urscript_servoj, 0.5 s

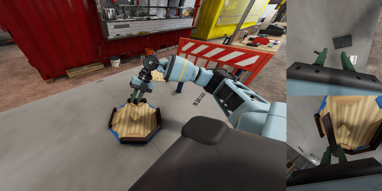R joints 101 60 -64 103 -75 81 -113, 506 -249 154, 0 50 -87, -44 -78 -44, 20. L joints 119 67 -64 110 -82 113 -62, 451 367 258, 0 -1 -100, -96 29 -1, 45. Torso joints 363. Base. Head -39 41. Camera 195 -53 512, 58 -47 -66, -63 -78 0
servoj([1.7554, 1.0390, -1.1168, 1.7950, -1.3093, 1.4169, -1.9729]) # right
rq_move(208) # right
servoj([2.0724, 1.1631, -1.1256, 1.9181, -1.4293, 1.9659, -1.0794]) # left
rq_move(151) # left
set_torso([0.363])
set_base([0.000, 0.000, 0.0000])
set_head([-0.6803, 0.7192])

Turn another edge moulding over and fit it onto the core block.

servoj([1.7299, 1.1507, -1.1886, 1.8209, -1.5785, 1.5577, -2.4332]) # right
rq_move(228) # right
servoj([2.0761, 1.1675, -1.1474, 1.9205, -1.4316, 1.9512, -1.0818]) # left
set_torso([0.366])
set_head([-0.6789, 0.7196])
